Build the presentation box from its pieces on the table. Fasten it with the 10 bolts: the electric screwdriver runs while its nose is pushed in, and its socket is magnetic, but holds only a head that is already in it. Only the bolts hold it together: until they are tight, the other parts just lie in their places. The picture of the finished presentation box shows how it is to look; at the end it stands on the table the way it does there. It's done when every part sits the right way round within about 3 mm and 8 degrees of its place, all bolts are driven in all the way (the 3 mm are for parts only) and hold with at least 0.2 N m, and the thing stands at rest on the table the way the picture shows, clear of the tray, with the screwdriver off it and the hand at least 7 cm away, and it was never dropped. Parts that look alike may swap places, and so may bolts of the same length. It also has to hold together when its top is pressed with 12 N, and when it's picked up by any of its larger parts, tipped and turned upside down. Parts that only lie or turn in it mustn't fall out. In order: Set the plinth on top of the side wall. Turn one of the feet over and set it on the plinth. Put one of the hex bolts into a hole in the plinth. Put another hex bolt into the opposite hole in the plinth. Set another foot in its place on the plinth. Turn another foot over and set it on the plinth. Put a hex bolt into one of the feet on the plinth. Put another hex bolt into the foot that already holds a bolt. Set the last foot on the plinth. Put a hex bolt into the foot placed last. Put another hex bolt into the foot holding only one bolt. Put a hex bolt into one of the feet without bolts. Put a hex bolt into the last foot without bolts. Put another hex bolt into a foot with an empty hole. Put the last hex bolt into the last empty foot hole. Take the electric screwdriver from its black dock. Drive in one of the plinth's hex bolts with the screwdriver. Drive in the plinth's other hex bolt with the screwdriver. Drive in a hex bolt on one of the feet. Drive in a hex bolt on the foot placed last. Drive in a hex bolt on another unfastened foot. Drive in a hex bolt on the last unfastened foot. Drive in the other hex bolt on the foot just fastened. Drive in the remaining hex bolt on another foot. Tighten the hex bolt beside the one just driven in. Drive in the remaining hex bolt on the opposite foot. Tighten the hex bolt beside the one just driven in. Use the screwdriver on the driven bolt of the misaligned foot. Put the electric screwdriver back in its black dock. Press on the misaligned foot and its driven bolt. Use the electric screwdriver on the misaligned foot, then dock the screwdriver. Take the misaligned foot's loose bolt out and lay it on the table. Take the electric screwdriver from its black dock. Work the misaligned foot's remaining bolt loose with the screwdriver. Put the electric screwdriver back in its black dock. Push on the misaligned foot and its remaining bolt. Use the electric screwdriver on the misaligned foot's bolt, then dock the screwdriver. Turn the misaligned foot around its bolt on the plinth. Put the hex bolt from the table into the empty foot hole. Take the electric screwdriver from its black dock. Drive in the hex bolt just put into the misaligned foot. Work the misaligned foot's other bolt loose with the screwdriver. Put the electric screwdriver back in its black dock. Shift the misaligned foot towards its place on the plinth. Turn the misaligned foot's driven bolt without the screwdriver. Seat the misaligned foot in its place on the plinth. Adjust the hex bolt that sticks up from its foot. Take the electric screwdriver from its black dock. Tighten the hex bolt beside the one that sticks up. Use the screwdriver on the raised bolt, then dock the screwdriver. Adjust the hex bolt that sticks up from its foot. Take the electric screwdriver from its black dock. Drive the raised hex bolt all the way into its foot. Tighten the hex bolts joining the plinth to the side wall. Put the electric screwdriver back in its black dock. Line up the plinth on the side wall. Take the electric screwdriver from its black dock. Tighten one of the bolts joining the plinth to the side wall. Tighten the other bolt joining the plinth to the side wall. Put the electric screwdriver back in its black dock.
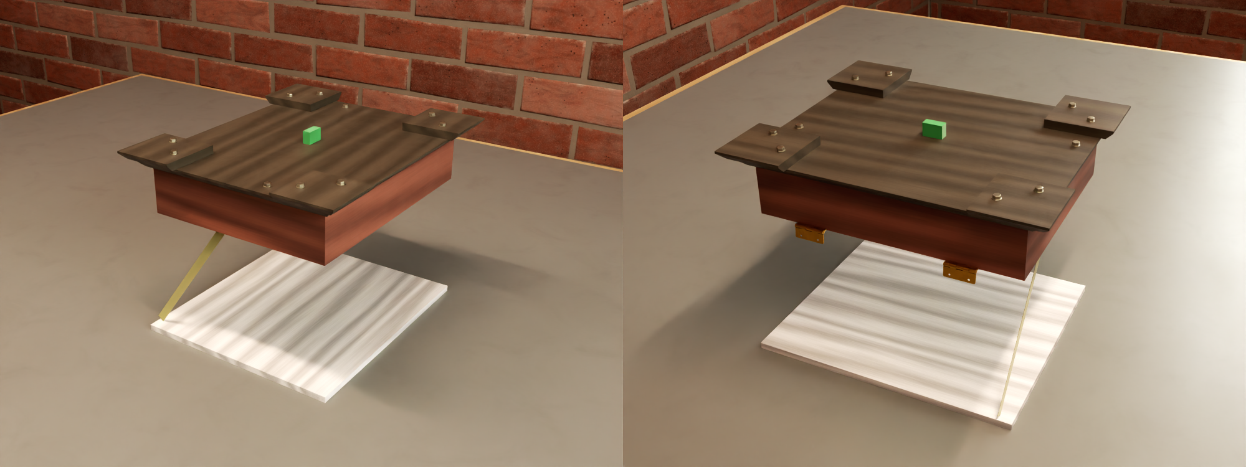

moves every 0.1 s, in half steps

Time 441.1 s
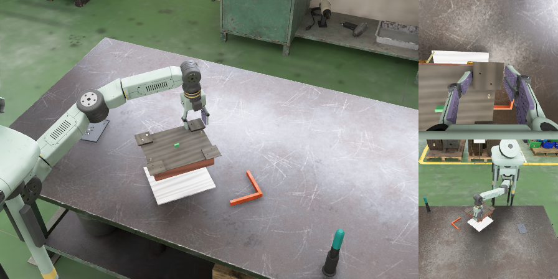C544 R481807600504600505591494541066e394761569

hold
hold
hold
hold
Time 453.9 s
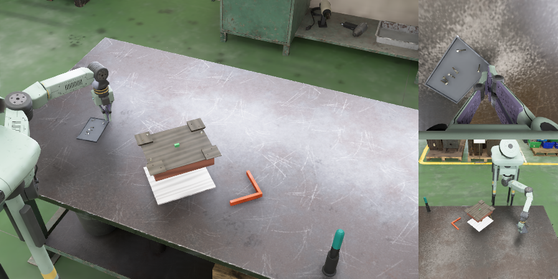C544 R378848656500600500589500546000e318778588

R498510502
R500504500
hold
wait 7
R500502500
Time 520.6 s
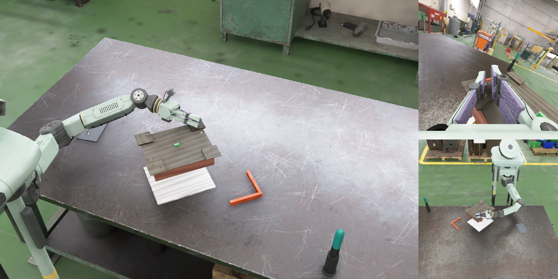C544 R482802598591514462469462413011e344813588

R475472508492496512504
R454474516485494521500
R435480521478494528500
R416488531472490537500
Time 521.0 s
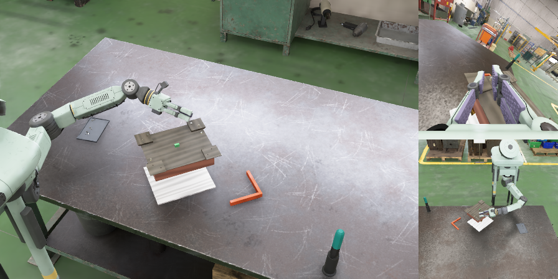C544 R471798602590524464481447417015e336804590

R406498532469486544497
R400508533468484548500
R400516531467482546500
R398526534468478548500
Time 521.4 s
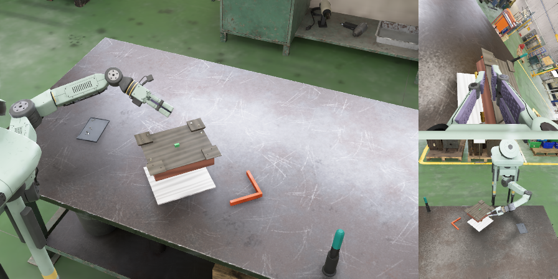C544 R451800609583545467511428431012e321788589

R402534531469476546500
R402542533472472547500e456430479
R404546531472470547500
R406548530473468545500
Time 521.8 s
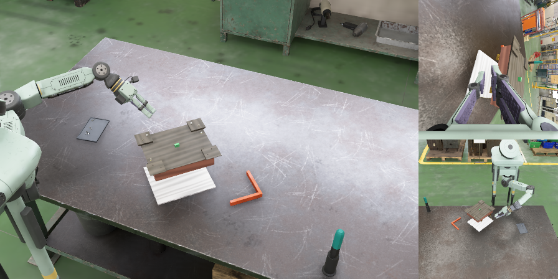C544 R433807615573562471543425449012e311775585

R406548530475466545500
R408546530479464542500
R408546530481462542500
R408546530483462542500
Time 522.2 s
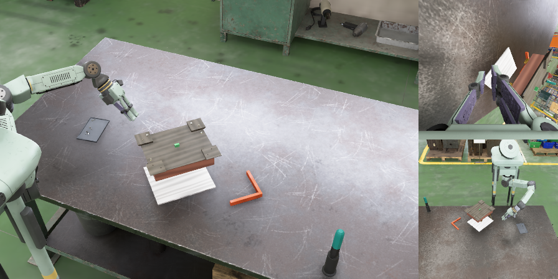C544 R412818622557579478577439480012e306764580

R406548532485460541500e489470484
R402548533487456541500e483490487
R404546531491456540500e480500491
R402546531493452540500e480500491
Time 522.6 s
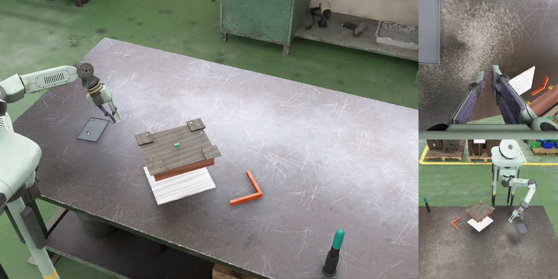C544 R394827628540590484591460507012e303761577

R404548531494452538500e484496491
R404550531496452535500e486500492
R408546532500452535500e489498494
R408546530502450534500e487506494
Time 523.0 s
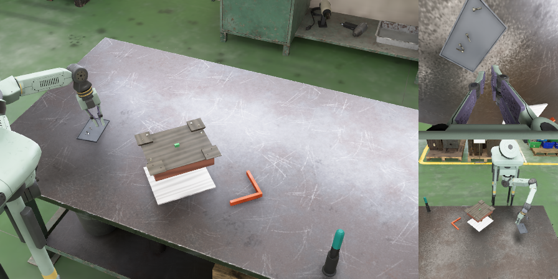C544 R374837635521598492590484540012e299761576

R412544529505452532500
R423540525506458525500
R441532520506468521500e498500498
R462524513502480514500e494516503
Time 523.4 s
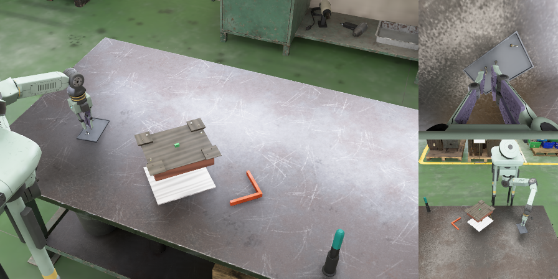C544 R357845640502600499575499566012e298761575

R481518507501490508500e492520503
R494508503
hold
R500500500
hold
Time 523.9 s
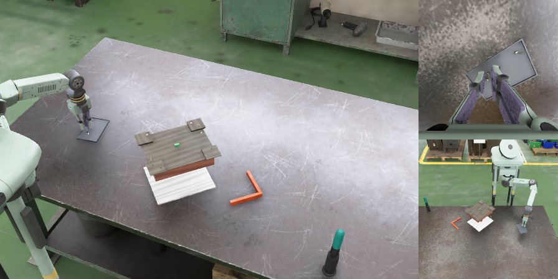C544 R356847641500600499573500568012e297764576

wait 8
R500500500500498500503
R500502500500498500503
R500506500500498500503
R498512500500496500495
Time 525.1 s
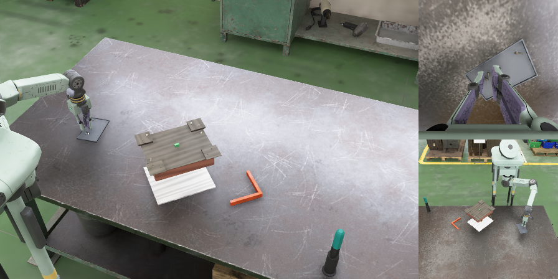C544 R356848641500600500572500569015e297764576

R498518500500496500500
R500520500500496500500
R500518500
R500514500500498500500
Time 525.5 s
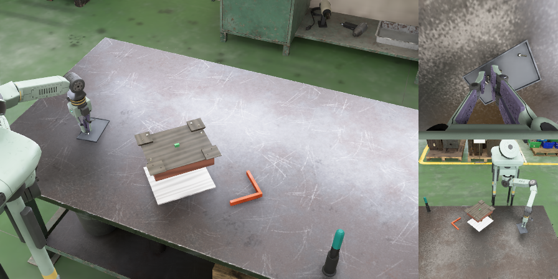C544 R356851641500600499571500571010e297765576

R500510500
R500508500
R500506500
hold
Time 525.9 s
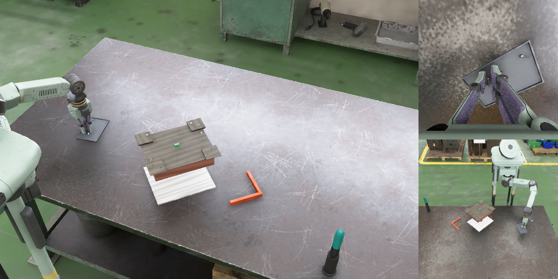C544 R356853641500600500570500571010e297766577

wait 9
R500502500500500500495
R500502500500500500495
R500504500500500500495
R500498500
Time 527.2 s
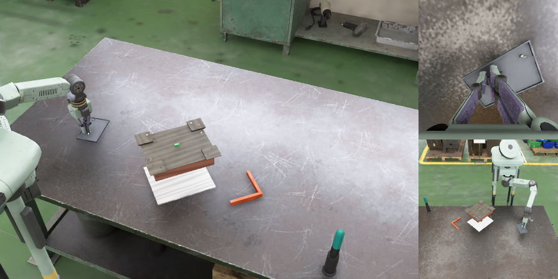C544 R356853641500600500570500571006e297766577

hold
R500502500
R500504500
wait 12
R500498500
